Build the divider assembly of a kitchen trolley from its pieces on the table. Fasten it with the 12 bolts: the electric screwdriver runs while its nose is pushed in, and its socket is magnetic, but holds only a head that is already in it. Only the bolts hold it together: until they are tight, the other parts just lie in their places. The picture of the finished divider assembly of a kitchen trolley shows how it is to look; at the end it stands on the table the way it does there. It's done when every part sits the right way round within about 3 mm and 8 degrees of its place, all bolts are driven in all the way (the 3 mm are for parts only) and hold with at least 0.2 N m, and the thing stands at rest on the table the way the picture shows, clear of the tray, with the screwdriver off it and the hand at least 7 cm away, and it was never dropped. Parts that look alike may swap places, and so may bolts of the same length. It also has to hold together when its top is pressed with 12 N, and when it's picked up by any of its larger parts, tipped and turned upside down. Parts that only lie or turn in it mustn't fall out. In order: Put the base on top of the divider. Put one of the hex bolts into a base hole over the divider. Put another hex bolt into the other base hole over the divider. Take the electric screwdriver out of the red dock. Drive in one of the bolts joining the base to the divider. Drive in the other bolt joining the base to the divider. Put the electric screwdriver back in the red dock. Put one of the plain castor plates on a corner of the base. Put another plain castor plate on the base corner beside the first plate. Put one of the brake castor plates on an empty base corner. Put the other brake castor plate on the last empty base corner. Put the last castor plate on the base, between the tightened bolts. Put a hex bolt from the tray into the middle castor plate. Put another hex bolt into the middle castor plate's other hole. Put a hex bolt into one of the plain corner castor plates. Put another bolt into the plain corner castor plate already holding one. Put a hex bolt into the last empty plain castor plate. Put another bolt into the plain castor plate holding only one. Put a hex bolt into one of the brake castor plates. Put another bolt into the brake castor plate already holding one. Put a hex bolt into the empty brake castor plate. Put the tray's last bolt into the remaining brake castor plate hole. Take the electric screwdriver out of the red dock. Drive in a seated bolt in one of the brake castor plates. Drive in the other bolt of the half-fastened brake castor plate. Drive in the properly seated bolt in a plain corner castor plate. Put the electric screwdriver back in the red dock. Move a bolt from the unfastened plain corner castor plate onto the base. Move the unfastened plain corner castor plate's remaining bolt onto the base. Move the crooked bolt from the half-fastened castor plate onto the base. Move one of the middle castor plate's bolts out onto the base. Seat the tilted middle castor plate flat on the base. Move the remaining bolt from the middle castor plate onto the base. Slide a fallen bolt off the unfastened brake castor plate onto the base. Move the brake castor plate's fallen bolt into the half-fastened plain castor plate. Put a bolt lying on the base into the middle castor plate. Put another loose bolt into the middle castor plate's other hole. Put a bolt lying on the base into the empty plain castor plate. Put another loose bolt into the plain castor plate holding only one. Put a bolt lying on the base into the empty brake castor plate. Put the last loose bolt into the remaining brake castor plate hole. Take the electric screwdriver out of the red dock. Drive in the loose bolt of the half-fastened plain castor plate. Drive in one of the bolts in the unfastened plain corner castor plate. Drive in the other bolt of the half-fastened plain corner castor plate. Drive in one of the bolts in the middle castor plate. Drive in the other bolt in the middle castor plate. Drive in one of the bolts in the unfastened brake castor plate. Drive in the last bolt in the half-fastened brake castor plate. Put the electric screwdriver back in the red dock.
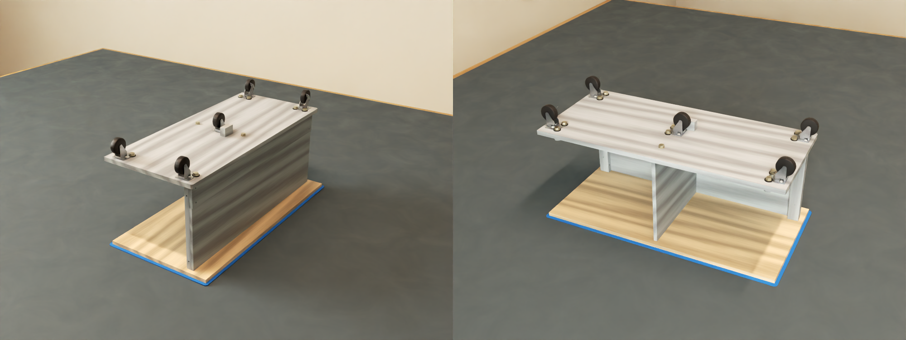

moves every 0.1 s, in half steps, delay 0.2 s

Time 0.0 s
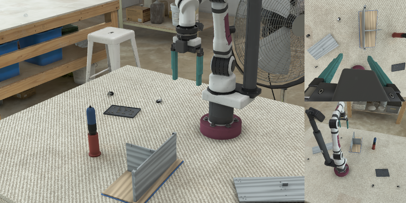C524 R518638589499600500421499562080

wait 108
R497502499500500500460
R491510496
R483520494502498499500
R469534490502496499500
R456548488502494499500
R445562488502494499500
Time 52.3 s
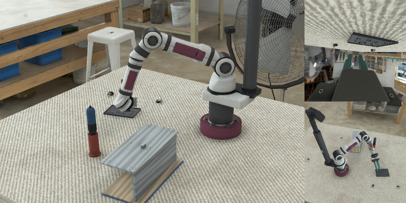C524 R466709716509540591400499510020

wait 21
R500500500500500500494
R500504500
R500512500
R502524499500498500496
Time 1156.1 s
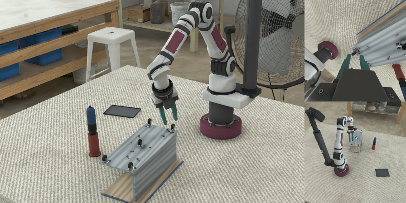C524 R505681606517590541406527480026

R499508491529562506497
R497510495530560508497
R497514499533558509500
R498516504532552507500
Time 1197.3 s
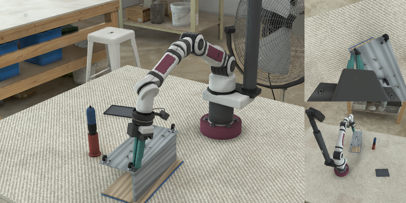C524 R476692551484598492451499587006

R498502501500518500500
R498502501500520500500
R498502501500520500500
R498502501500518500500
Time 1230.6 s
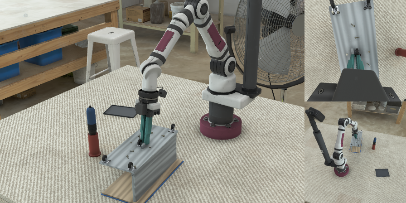C524 R482691587489598485426502568006

R500504500500478500500
R498502501502466499500
R498502501502460499500
R500500500500466500500
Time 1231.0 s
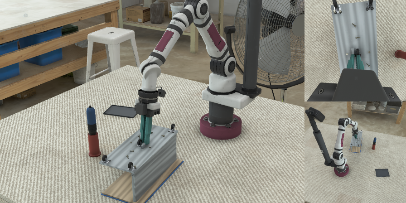C524 R482691587489598484422502562006

R500498500500480500500
R498496501500490500500
hold
R498498501
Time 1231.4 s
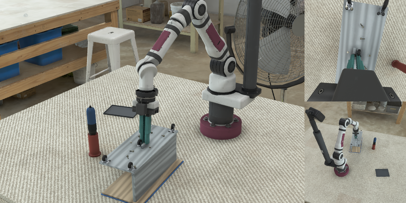C524 R482691587494598483410502543006

hold
R498500501
R498502501
R498502501
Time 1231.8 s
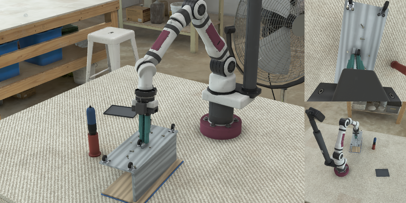C524 R482691587494598482409502541006

R498502501
R498504501
hold
R497504499
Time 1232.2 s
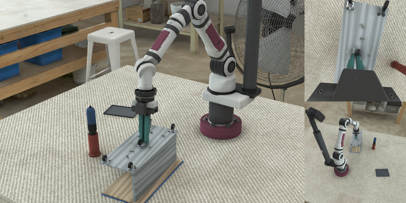C524 R482691588494598482409502541006

hold
hold
hold
hold
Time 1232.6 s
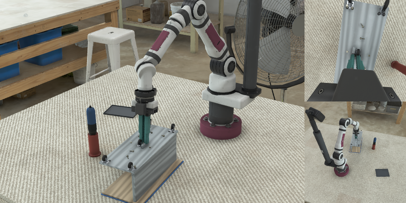C524 R482691588495598482409502541006

hold
hold
hold
hold
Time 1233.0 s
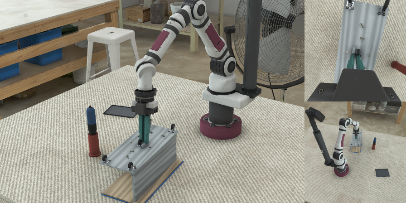C524 R482691588495598482409502541006

R500504500
R502504499
R502504499500504500500
R502504499500508500500
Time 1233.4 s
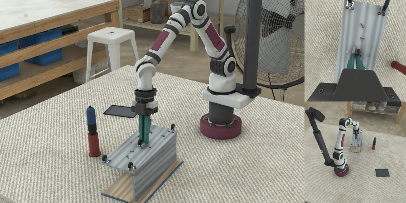C524 R482691588494598482409502541006

R502504499500518500500
R504504500500528500500
R503504501502530499500
R502502499502526499500
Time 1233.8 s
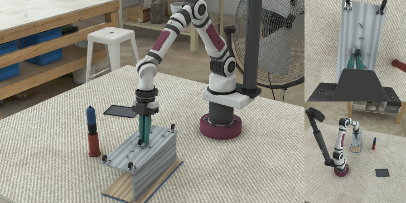C524 R482691588493598482412502547006

R503502501500522500500
R503502501500518500500
R502502499500512500500
hold
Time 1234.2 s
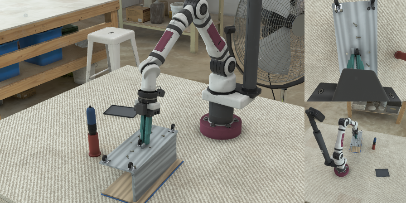C524 R482692588489598484423502564006

hold
hold
hold
hold
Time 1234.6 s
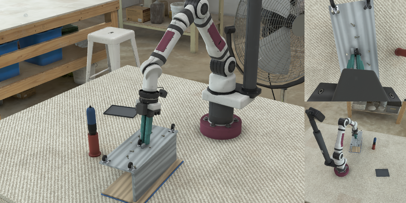C524 R482692588488598485426501568006

hold
hold
hold
hold
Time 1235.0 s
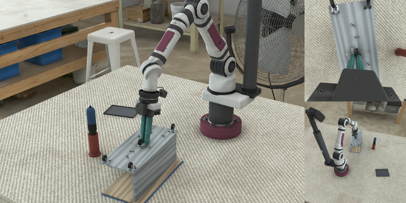C524 R482692588488598485426502568006

hold
hold
hold
hold
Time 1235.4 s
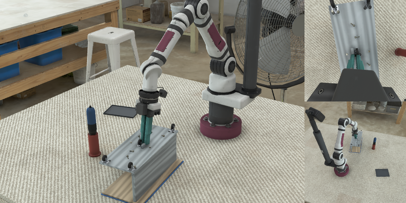C524 R482692588488598485426502568006

hold
hold
hold
hold
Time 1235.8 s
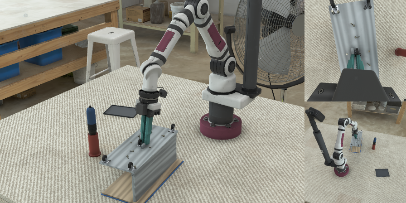C524 R482692588488598485426502568006

hold
hold
hold
hold
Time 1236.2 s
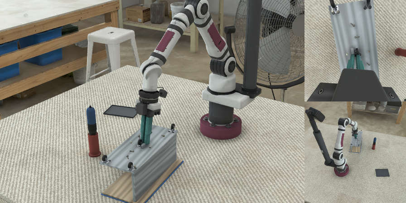C524 R482692588488598485426502568006

hold
hold
hold
hold
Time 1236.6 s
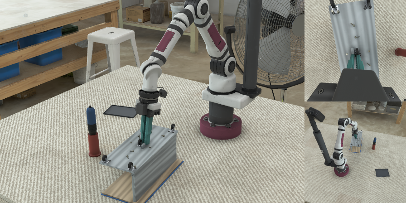C524 R482692588488598485426502568006

hold
hold
hold
hold
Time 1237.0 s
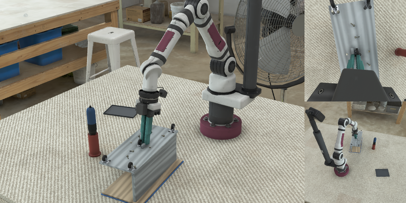C524 R482692588488598485426502568006

hold
hold
hold
hold
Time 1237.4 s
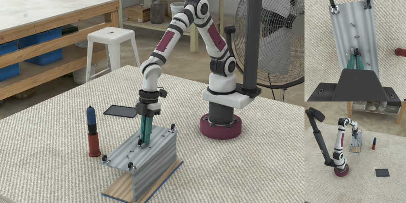C524 R482692588488598485426502568006

hold
hold
hold
hold
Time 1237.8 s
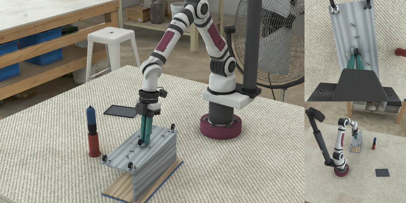C524 R482692588488598485426502568006

hold
hold
hold
R500502500501500497504
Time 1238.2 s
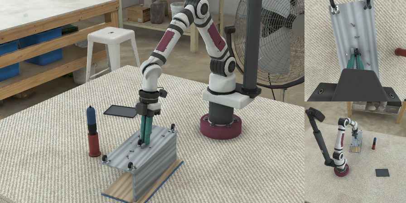C524 R482692588488598485426502568006

hold
R501500502
R501496502
R501488502
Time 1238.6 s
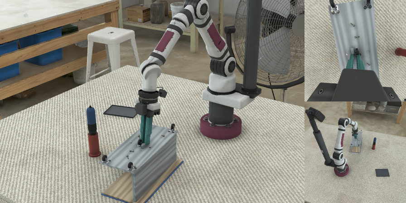C524 R482692588489598485427502568010

R501478502
R504470502499504498510
R506466503500510493500
R505468501503520485500
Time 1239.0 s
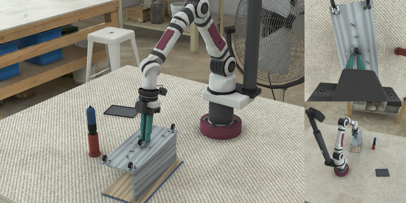C524 R482689588489598485426502568010

R504474500501530474500
R506482494502540467500
R508486491502546460500
R508490486502548455500
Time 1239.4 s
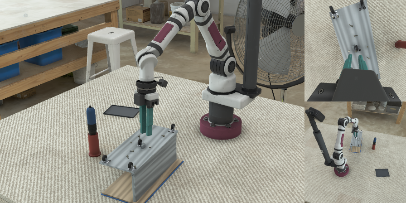C524 R484683588498599487437509577020

R509492483501550453500
R510494481503548452500
R507494480501548453500
R501496478500550456500
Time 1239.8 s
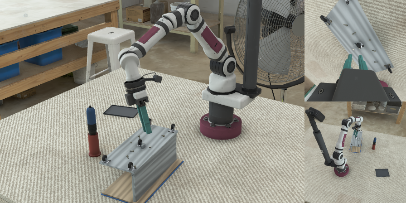C524 R485680586524596485473521594020

R500498477500552456500
R497502474499552459500
R492504474499554466500
R489506474496558472500
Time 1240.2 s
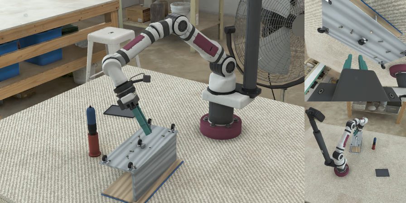C524 R487679582547584474516521596020

R486508471494562478500
R483506471492564482500
R478506474490564483500
R471506478487562482500
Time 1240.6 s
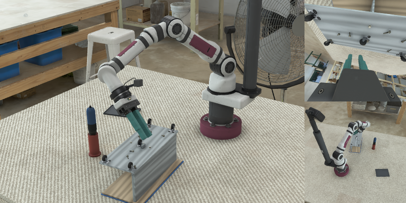C524 R485681576549573452558514580020

R462510483480556477500
R455512487474548476500
R449516492471538478500
R454518496474528483500
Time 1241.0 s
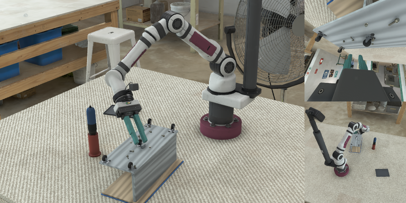C524 R479682570533560427588508546020

R465516499481518488500
R479512500489510493500
R491506501
R498502501
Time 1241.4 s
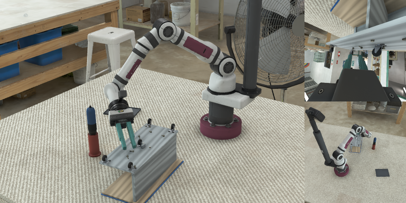C524 R470685569523542412597501526020

hold
hold
hold
hold
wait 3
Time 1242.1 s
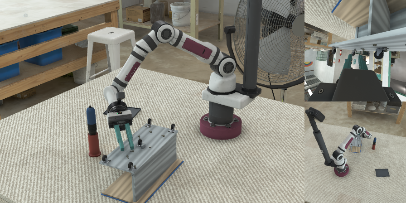C524 R469686569522540411597500524020

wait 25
R499504498
R500508496500498500494
R500512493
R500516493500498500500
R500518493500498500497
R500516496
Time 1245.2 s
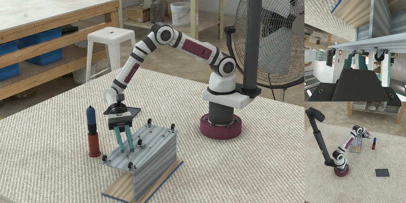C524 R469688568523540411597500525015

R498510497
R499506498
hold
hold
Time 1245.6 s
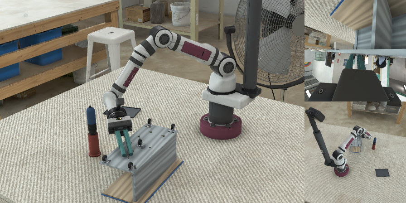C524 R469691567524540411597500526012

R500500500500500500496
hold
hold
R500500500500500500497
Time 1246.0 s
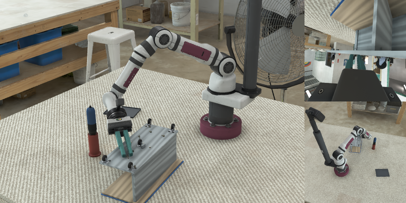C524 R469691567524539411597500526012

hold
hold
hold
hold
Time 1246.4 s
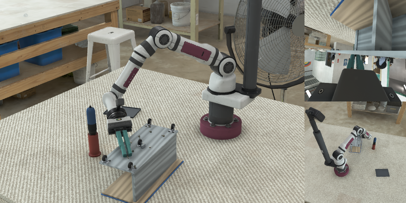C524 R469691567524539411597500526006

hold
hold
hold
hold
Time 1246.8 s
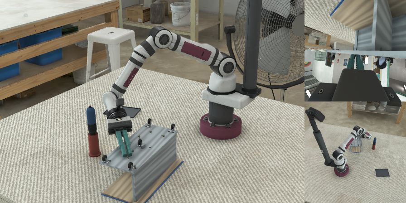C524 R469691567524539411597500526006

hold
hold
hold
hold
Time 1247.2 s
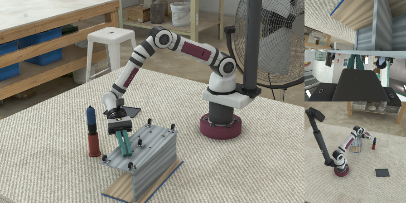C524 R469691567524539411597500526006

hold
hold
hold
hold
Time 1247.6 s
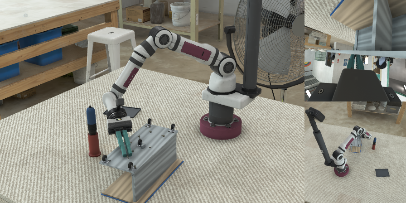C524 R469691567524539411597500526006

hold
hold
hold
hold
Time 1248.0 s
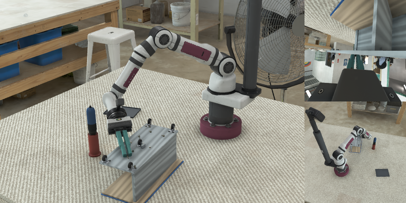C524 R469691567524539411597500526006

hold
hold
hold
R500496500
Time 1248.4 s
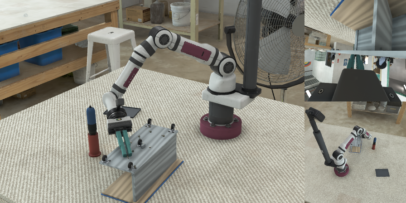C524 R469691567524539411597500526006

R500490500
R500482500499498503500
R501476502499496505500
R506472506499488514500
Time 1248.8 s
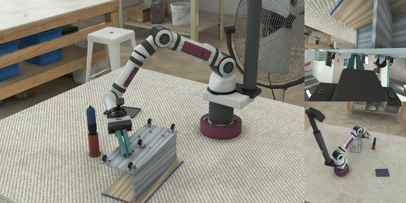C524 R469690567524539411597500526006

R509474508500480523500
R515482510498472536500
R520490514496464546500
R519494517497460550500
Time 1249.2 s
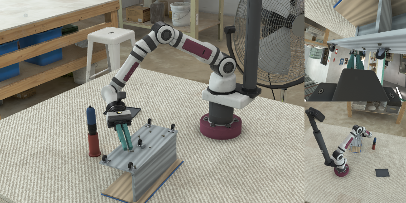C524 R470685568527541413594510533006

R519494517498456552500
R519496517498456552500
R517494518498456552500
R514496517497454550500
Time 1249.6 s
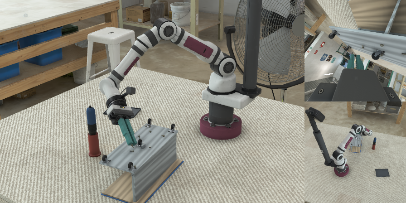C524 R474683572534550420571542556006

R514494517496452549500
R514496517497452548500
R513496518497452548500
R511496519497450548500
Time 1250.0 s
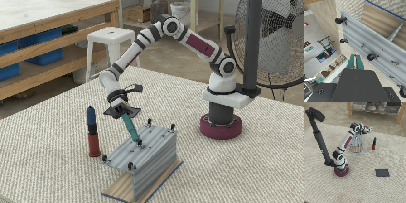C524 R477682575538561430529564571006

R508496518498450545500
R508496518500448544500
R506496518500448544500
R503496517500448544500
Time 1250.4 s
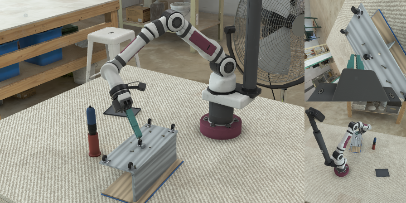C524 R479681579537573442479567571006

R501496518501446541500
R501496518502446540500
R499498519502446540500
R498500517502444540500
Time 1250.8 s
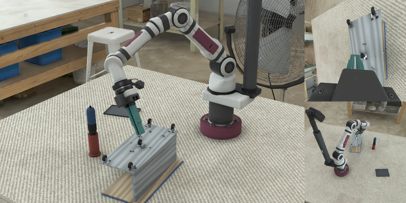C524 R480680583532583455434554553006

R497500515503444537500
R496502516504442535500
R496504516504442535500
R496506516506442534500
